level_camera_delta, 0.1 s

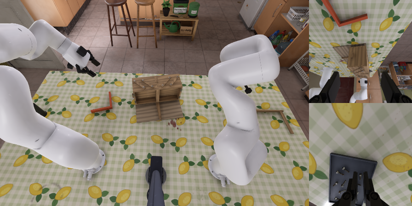R 490 749 594, 0 100 0, -68 0 -73, 11. L -325 540 582, 57 82 -2, 4 0 100, 75. Camera 796, 0 83 55, 100 0 0

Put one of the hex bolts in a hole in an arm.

R501510498500502500500
